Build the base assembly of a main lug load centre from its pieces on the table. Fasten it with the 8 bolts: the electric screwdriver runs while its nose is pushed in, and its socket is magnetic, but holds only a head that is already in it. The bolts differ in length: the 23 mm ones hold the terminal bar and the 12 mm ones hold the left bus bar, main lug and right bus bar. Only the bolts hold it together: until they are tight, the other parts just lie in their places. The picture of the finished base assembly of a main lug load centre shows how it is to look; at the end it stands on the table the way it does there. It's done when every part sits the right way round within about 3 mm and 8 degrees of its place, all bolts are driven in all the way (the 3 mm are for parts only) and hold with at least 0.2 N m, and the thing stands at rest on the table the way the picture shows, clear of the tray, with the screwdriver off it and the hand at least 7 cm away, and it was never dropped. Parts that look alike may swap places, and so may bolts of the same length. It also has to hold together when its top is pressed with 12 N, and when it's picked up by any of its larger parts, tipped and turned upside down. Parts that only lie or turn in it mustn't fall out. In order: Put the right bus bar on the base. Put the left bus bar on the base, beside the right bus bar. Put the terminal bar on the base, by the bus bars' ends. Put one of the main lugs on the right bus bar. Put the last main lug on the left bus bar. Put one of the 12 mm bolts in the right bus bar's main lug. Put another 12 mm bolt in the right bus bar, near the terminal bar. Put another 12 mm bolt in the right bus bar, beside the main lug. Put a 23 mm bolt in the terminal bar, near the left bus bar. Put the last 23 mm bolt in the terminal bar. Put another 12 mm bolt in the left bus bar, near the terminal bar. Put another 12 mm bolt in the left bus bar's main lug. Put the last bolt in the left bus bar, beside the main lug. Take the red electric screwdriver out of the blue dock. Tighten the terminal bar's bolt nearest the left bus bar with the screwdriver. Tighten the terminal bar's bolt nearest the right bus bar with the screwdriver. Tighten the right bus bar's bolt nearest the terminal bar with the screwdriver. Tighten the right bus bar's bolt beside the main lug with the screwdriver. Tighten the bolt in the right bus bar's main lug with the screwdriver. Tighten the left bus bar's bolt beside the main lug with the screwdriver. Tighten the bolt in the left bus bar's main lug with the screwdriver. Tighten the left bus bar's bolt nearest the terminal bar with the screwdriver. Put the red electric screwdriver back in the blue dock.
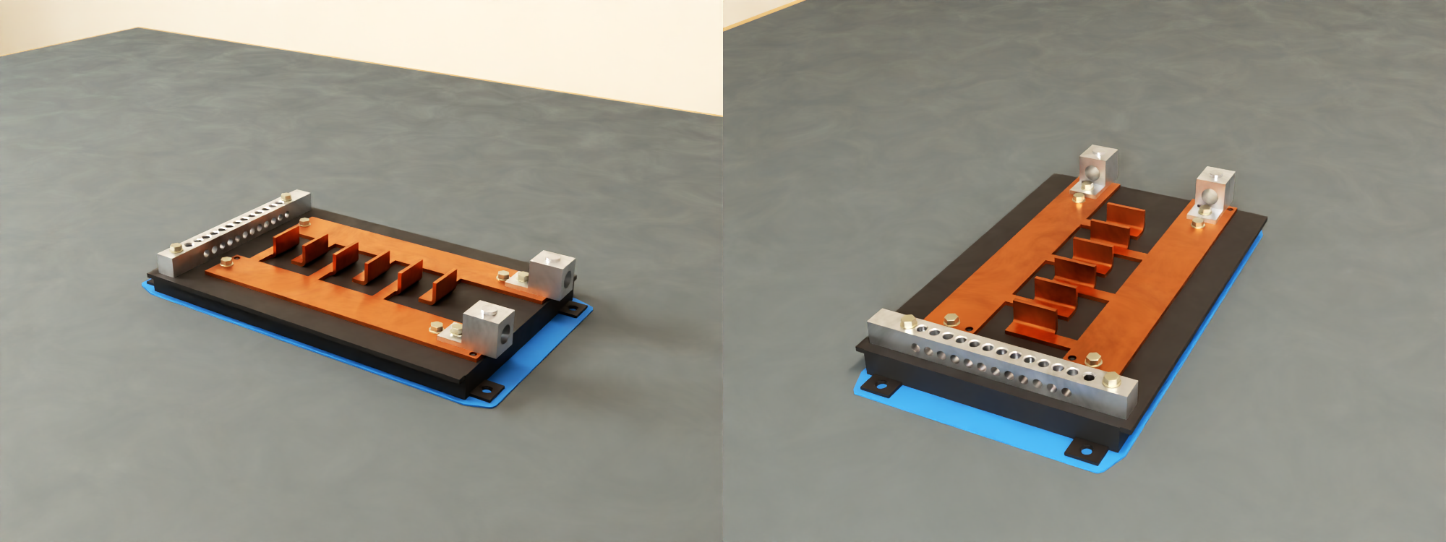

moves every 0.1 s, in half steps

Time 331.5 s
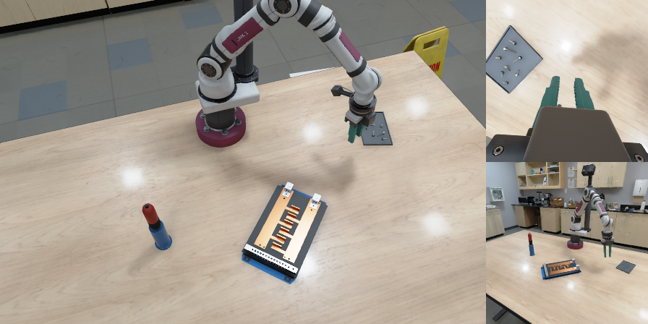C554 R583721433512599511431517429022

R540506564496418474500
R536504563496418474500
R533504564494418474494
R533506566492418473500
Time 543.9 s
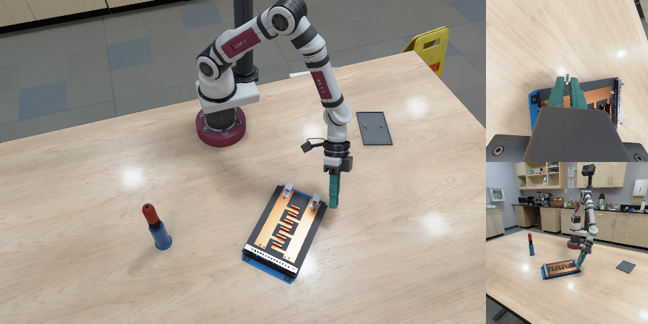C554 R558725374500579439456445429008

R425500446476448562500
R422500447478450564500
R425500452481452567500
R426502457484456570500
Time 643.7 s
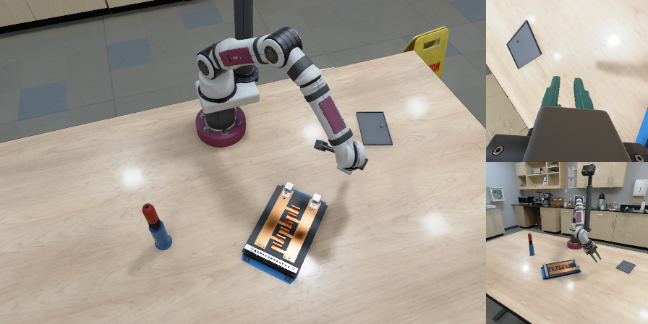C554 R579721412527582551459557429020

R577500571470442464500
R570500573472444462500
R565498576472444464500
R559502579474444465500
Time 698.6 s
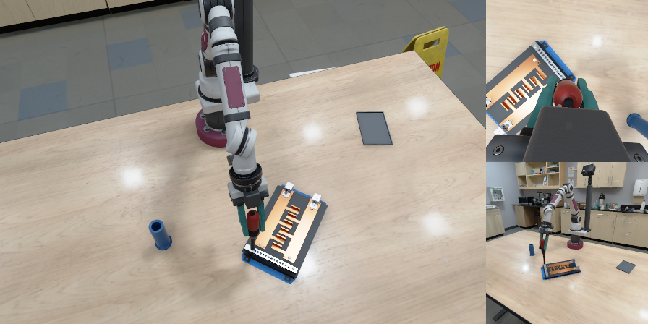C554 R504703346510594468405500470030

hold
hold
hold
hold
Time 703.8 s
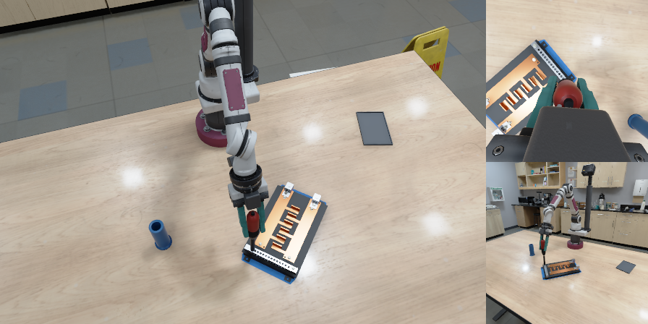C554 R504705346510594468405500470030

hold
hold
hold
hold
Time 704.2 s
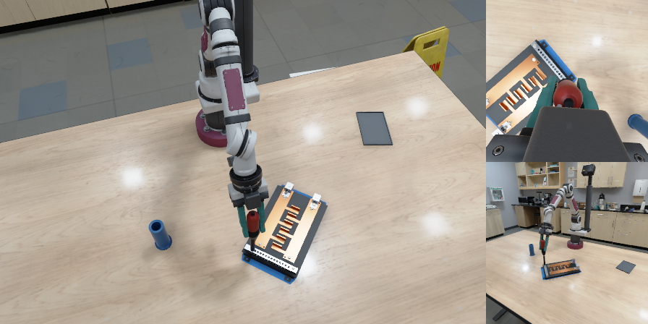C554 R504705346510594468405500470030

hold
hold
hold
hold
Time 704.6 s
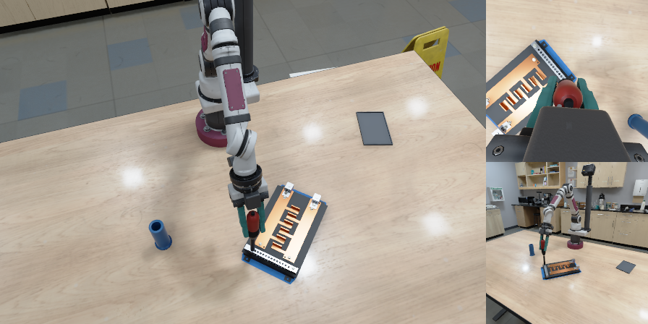C554 R504705346510594468405500470030

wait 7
R500504500
R500498500
R502488499
R507478496
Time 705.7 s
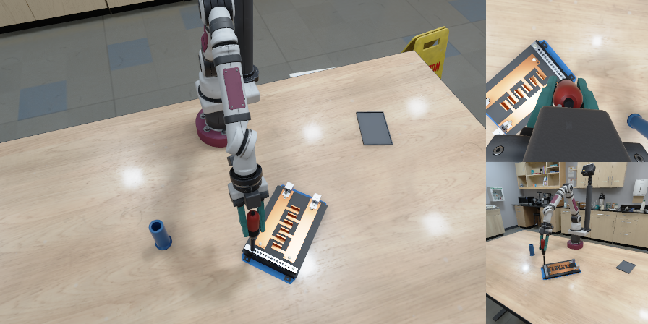C554 R504704346510594468405500470030

R517466490
R527464482
R542468473
R558478467500500498500
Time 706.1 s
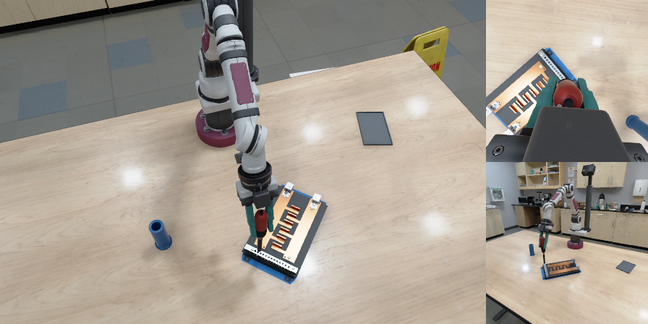C554 R509698343509594468405499470030

R567488465
R570496466
R564502469
R552506474
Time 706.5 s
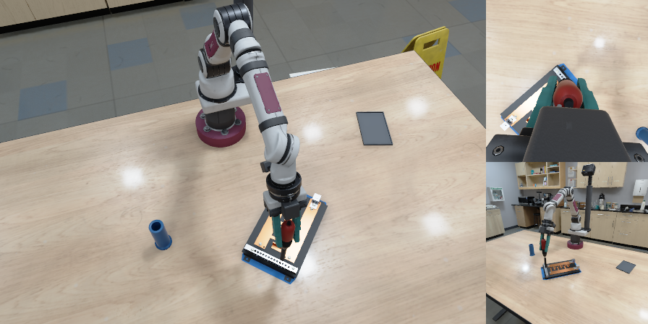C554 R524696335509595469405500470030

R537508483
R523508489
R512504495
hold
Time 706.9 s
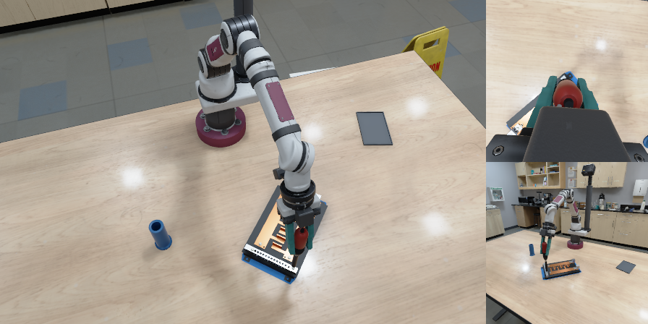C554 R530698332510594468405500470030

R500498500500502500500
R500498500
hold
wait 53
R500500500
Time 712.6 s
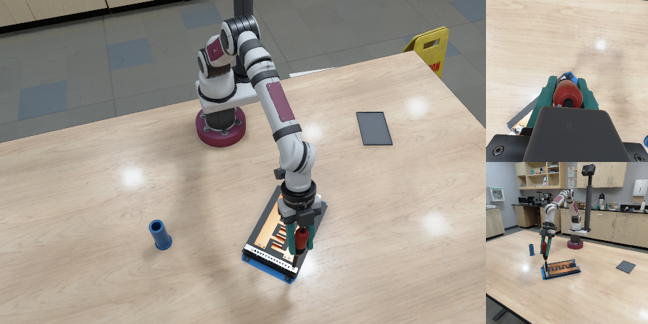C554 R530697332510594468404500471030

R500502500
R498506501
R498506501
R500506500
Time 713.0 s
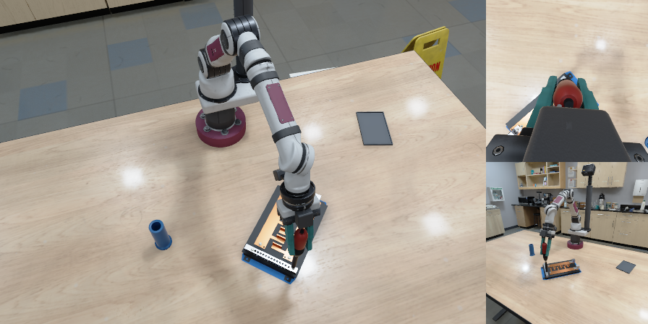C554 R530699333510594468404500471030

R500508500
R500508502
R500506502
R500506502
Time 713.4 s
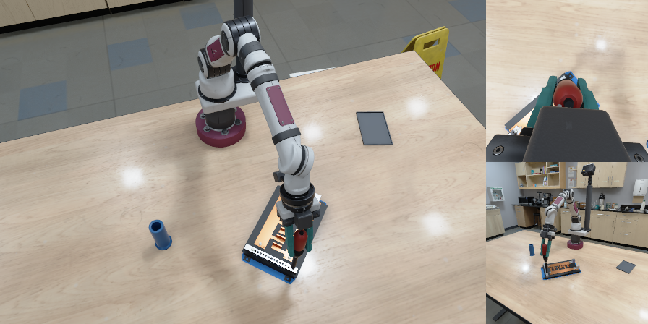C554 R530701333510594468404500471030

R500506500
hold
R502502500
R502504500
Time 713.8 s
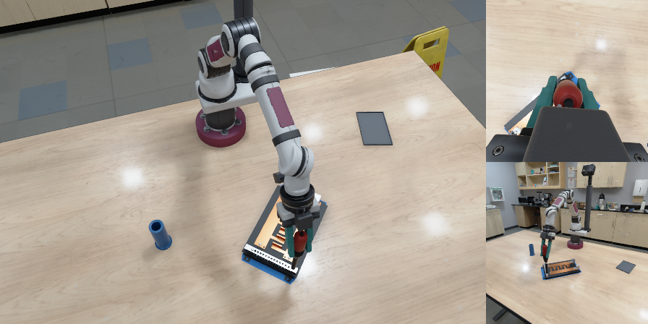C554 R530702333510594468404500471030

R500504500
R500506498
R500508500
R500508500
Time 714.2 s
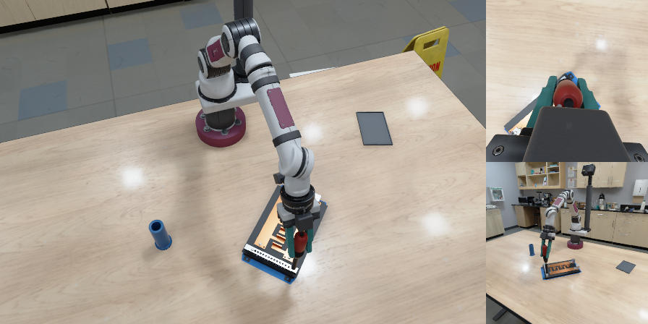C554 R530702333510594468404500471030

R500508502
R500508500
R500508500
R500506500
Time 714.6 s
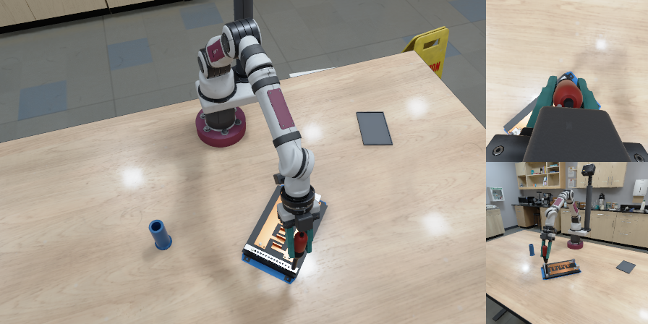C554 R530703333510594468404500471030

R500508500
R500508500
R500508500
R500510500
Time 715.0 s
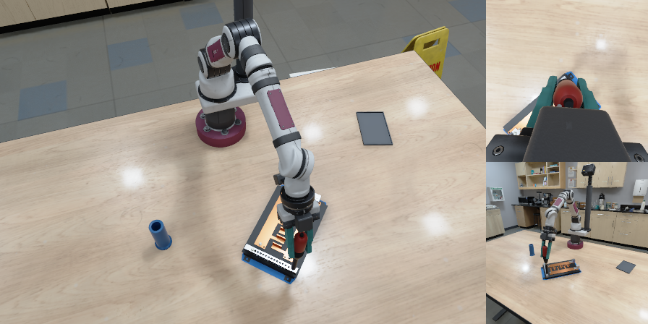C554 R530703333510594468404500471030

hold
R502510500
hold
R500508500
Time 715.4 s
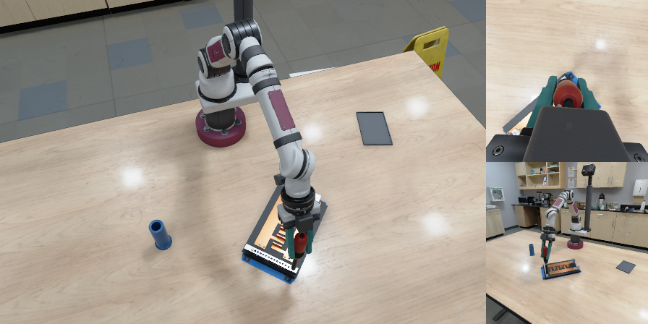C554 R530704333509594468404500471030

hold
hold
hold
hold
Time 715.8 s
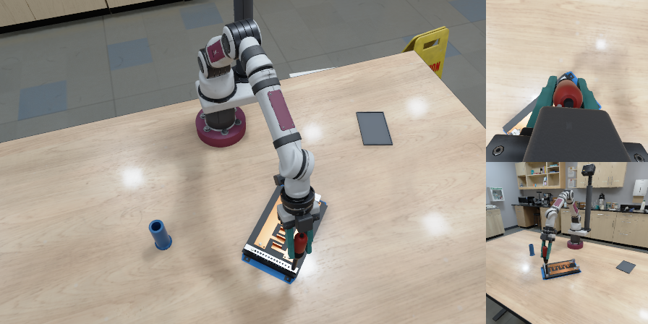C554 R530704333510594468404500471030

hold
R498506500
hold
hold
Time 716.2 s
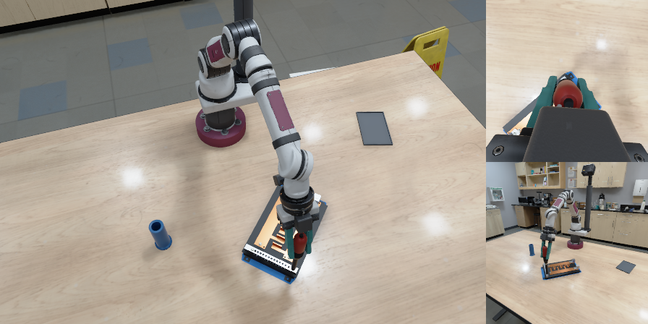C554 R530704333510594468404500471030

R500508500
hold
R500508500
R500510502
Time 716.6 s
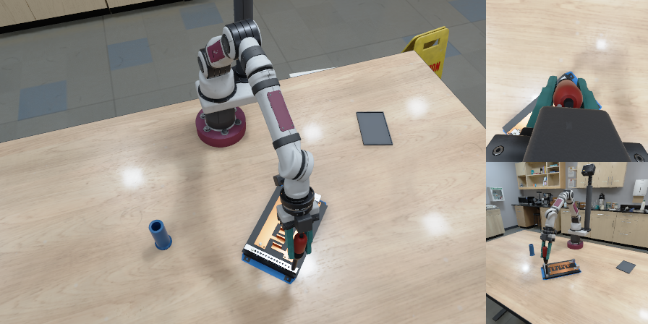C554 R530704333510594468404500471030

hold
R500508500
hold
hold
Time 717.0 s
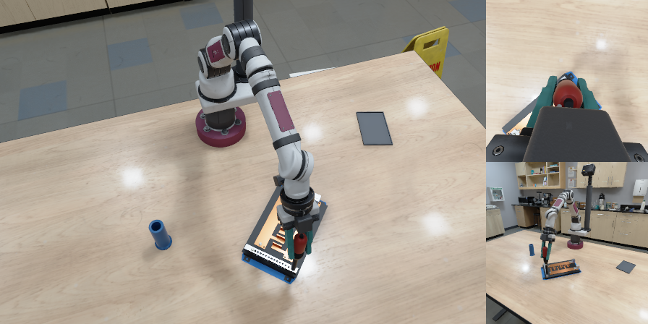C554 R530704333510594468404500471030

hold
hold
R500508502
hold
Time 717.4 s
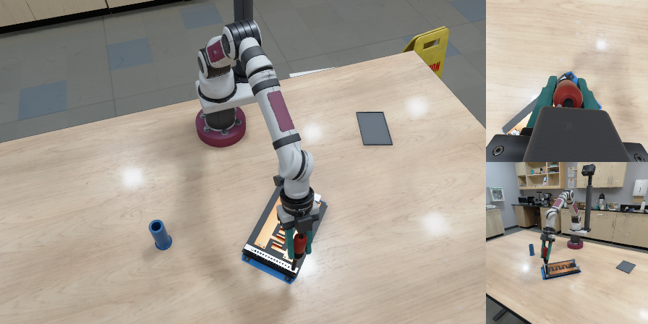C554 R530705333510594468404500471030

hold
R500508500
hold
hold
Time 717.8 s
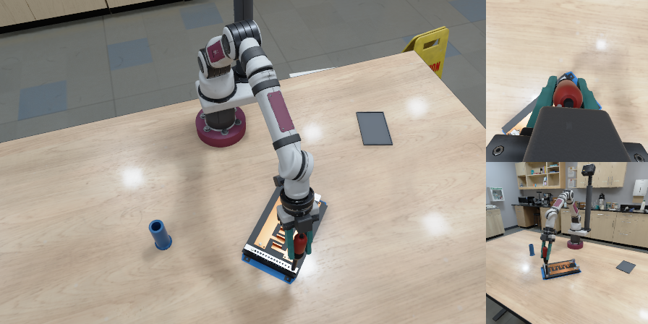C554 R530705333510594468404500471030

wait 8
R500506500
R500500500
R500494502
R499486506
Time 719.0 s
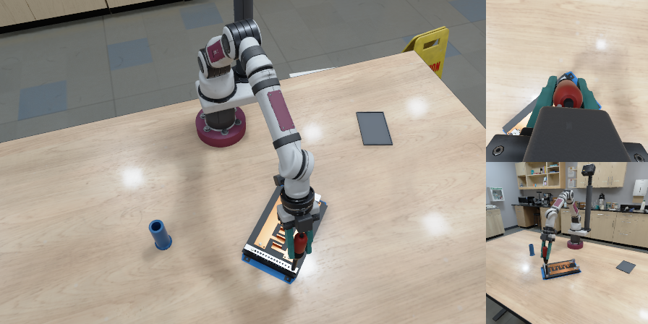C554 R530704333510594468404500471030

R499480512
R497478522
R494484523
R493494527
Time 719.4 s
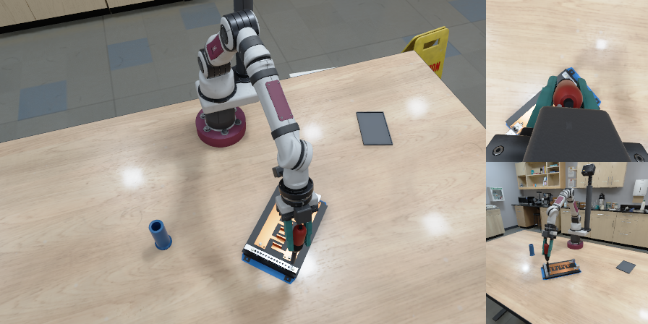C554 R530700336510594468404500471030

R494502525
R496504517
R499504510
R501502504
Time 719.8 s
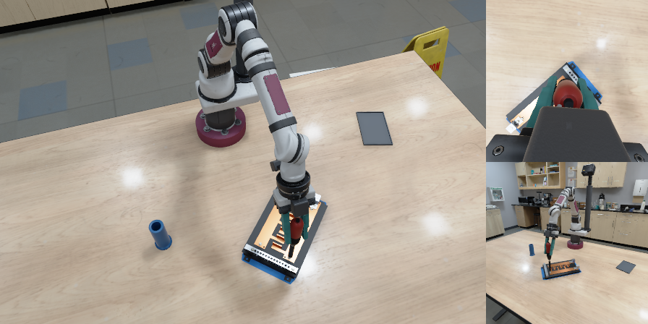C554 R529701340510594468404500471030

R500500502
hold
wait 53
R500502500
R500504502
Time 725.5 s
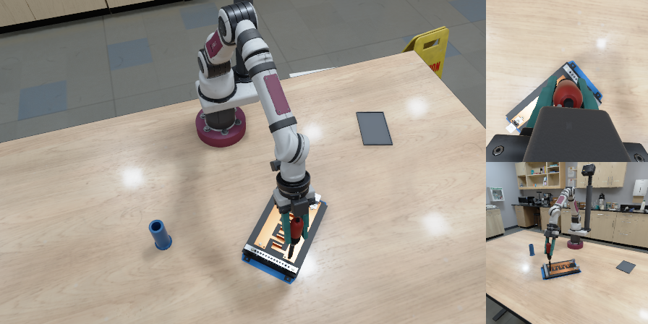C554 R529702341510594468404500471030

R500506502
R500506500
R498506500
R498506500
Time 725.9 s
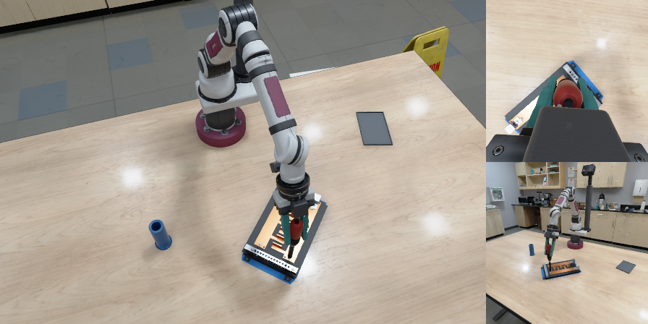C554 R528703341510594468404500471030

R498506500
R500504500
R500504500
R500504500
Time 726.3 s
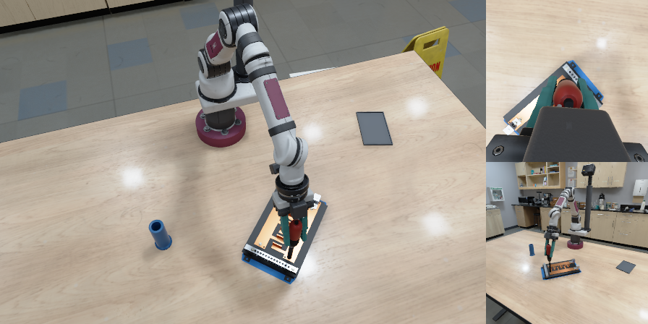C554 R528704341510594468404500471030

R500502500
R500502500
R500504500
R500506502
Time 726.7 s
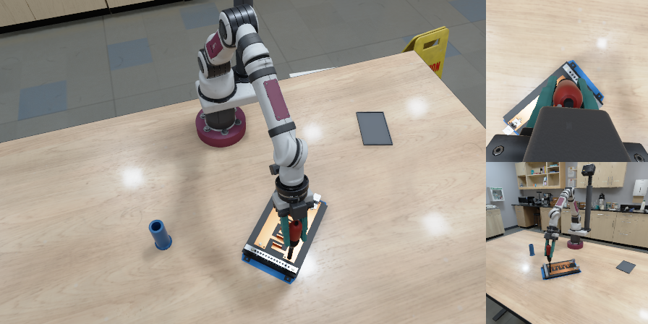C554 R528705341510594468404500471030

R500508502
hold
R500508500
R500510500
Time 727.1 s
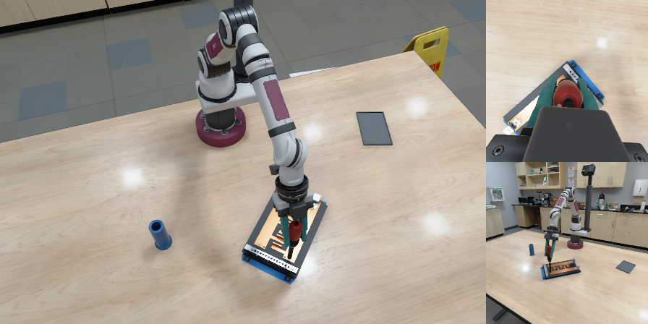C554 R528705341510594468404500471030

hold
R500508500
hold
R500508502
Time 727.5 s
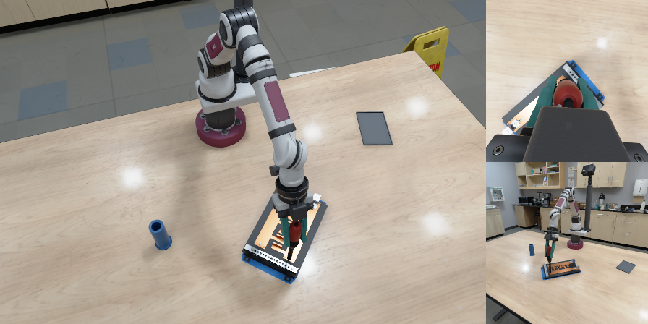C554 R528706341510594468404500471030

R500510502
R500510502
hold
hold
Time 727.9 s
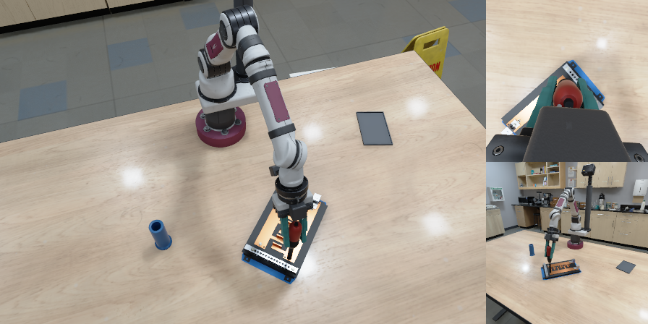C554 R528707341510594468404500471030

R500508500
hold
R500510502
hold
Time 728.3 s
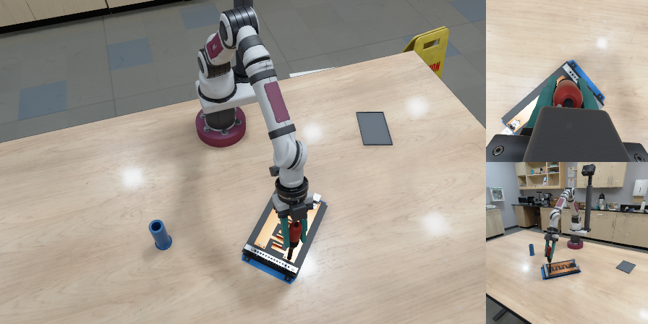C554 R528707341510594468404500471030

hold
R500508500
hold
R500510500
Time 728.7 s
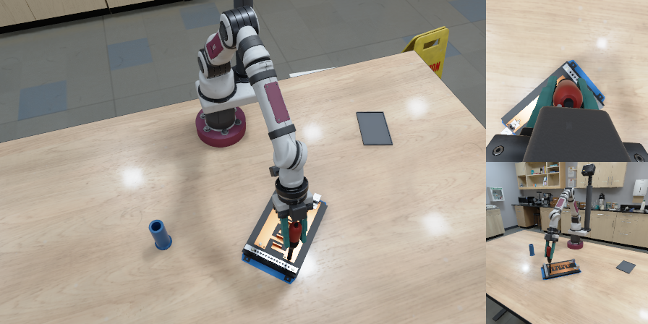C554 R528707341510594468404500471030

hold
hold
R498510501
hold
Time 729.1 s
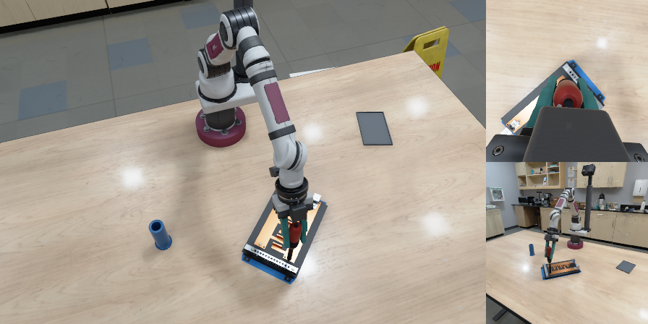C554 R528707341510594468404500471030

R500508502
hold
hold
hold
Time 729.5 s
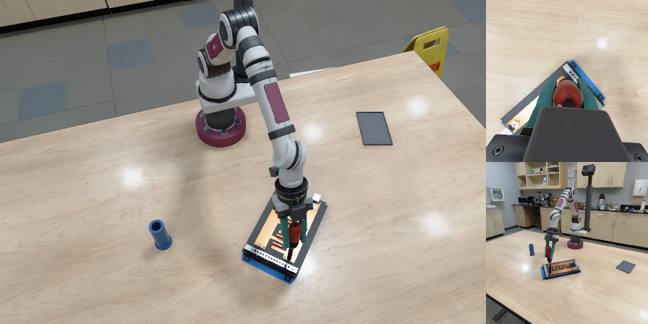C554 R528707341510594468404500471030

hold
hold
hold
hold
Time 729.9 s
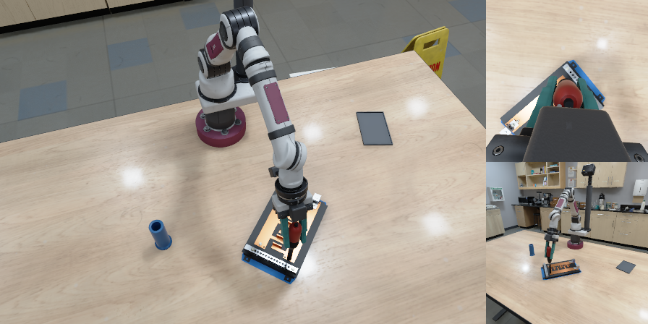C554 R528708341510594468405500470030

hold
hold
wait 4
R500504500
R500498502
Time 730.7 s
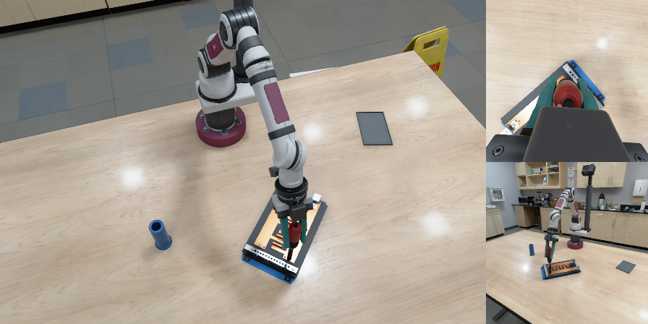C554 R528707341510594468404500471030

R503488505
R506478510
R514464520
R520462534
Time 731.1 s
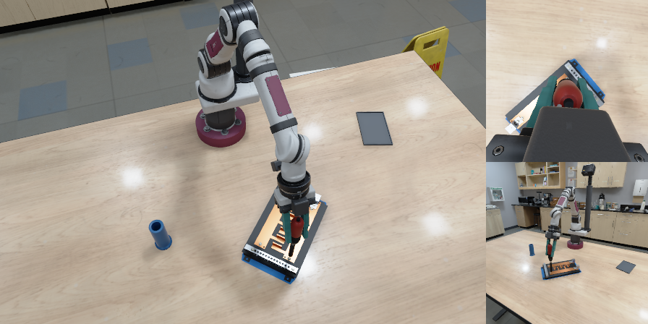C554 R530703343510594468404500471030

R529470549
R539482559
R543490567502500500500
R545496573
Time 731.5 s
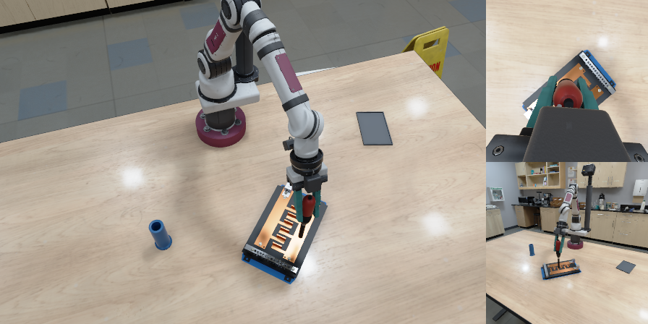C554 R537698355509594468404500471030

R540500578
R534504579
R528508569
R523508555
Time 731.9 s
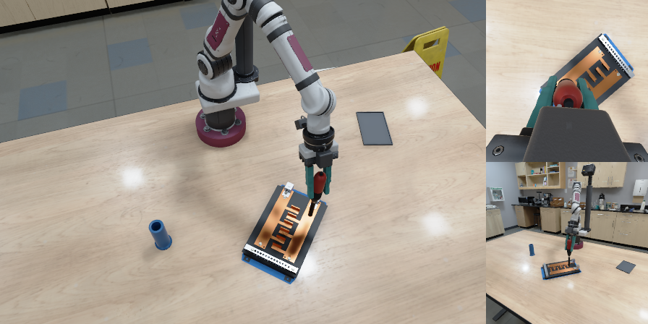C554 R545699371509594468404500471030

R515508539
R508506525
R505504514
hold
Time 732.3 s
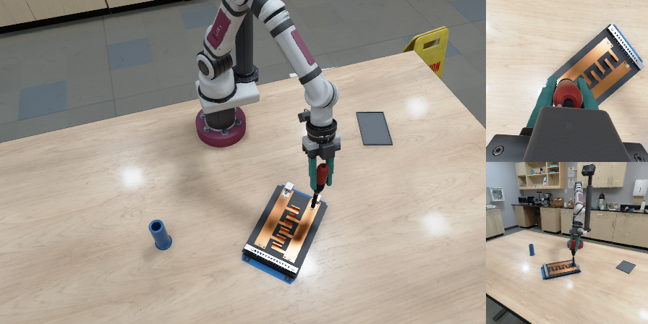C554 R547701376510594469404500471030

hold
hold
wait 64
R498502500
R498504501
